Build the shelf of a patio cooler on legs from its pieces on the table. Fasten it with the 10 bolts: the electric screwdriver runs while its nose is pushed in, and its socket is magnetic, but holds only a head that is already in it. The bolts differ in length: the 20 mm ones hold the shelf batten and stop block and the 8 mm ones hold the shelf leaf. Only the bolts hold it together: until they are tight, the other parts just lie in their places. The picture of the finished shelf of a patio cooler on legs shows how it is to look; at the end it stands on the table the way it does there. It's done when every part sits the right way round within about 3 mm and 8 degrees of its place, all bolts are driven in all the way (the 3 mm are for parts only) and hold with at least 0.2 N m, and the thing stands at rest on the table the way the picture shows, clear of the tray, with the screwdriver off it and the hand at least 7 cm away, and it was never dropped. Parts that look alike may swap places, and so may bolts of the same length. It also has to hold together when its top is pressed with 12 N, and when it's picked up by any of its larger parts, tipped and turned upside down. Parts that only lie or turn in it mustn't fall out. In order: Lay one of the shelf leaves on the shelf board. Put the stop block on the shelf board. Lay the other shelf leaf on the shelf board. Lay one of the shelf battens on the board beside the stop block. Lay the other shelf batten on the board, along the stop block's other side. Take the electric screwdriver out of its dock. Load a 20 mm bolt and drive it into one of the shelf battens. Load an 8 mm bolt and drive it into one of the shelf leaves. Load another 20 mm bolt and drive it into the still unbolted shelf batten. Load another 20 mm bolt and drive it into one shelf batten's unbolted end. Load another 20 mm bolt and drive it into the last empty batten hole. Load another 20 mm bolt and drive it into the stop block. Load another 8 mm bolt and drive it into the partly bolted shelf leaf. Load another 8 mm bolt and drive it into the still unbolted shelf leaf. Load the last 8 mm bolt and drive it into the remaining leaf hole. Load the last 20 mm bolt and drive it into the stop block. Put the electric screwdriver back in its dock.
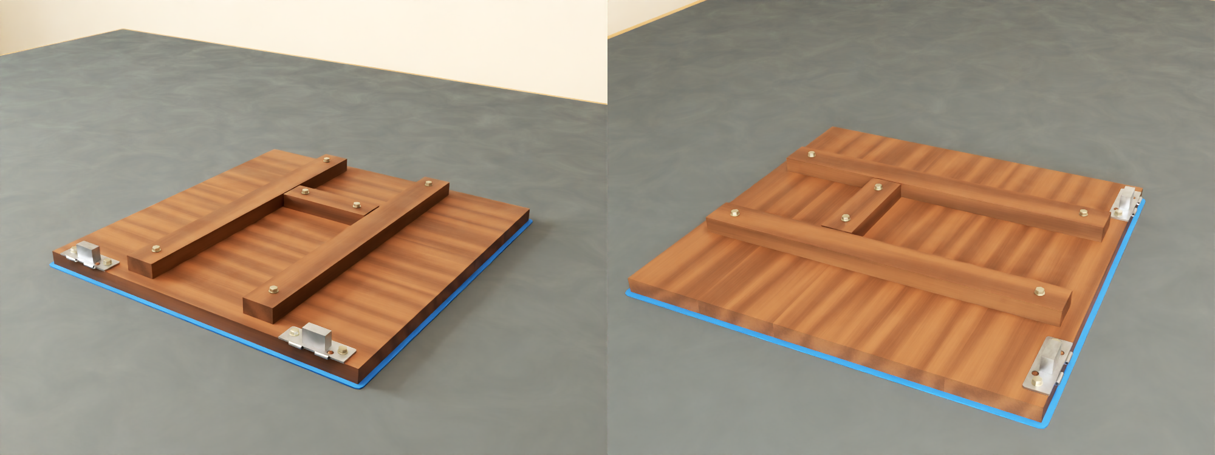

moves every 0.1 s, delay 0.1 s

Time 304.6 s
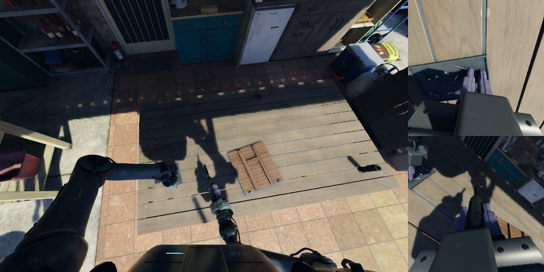C568 R511710254474536590561434544029e594642189 L454748266500600502497501400011e405619267 E500569

L500502500
L500502500
L500503500
L500503500
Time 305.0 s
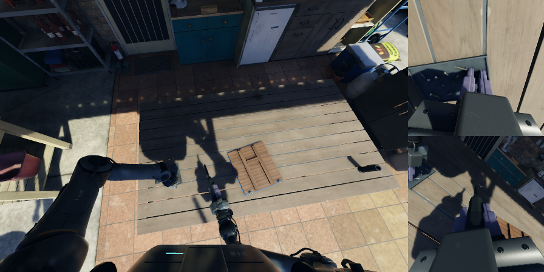C568 R511710255474536590561434544029e594642189 L454749266500600502497502400011e405620266 E500569

L500503500
L500500500
hold
hold
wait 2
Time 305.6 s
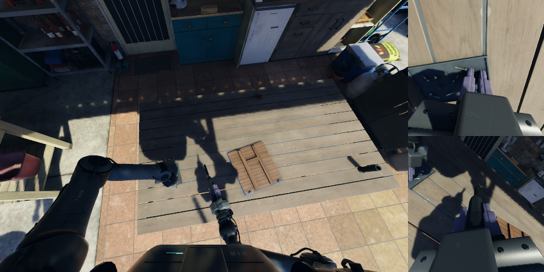C568 R511710254474536590561434544029e594642189 L454749266500600502497502400011e405620266 E500569

hold
L500500500500500500489
hold
hold
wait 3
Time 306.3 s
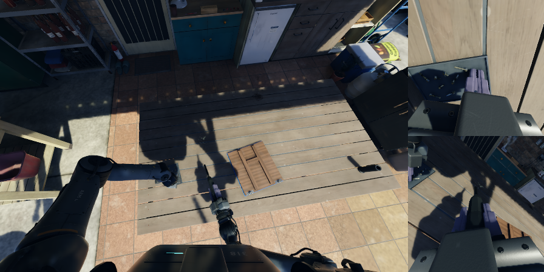C568 R511710254474536590561434544029e594642189 L454749266500600502497502400002e405620266 E500569

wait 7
L500499500
L501491500
L501482501500498500500
L504478508499490502500
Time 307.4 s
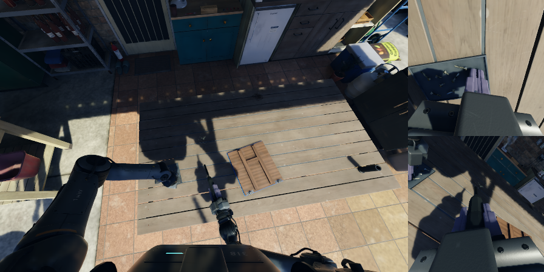C568 R511710254474536590561434544029e594642189 L454745267500600502498502400002e403618267 E500569

L510480514496481503500
L517486519494475503500
L519491521494472503500e519505507
L520493522493470502500
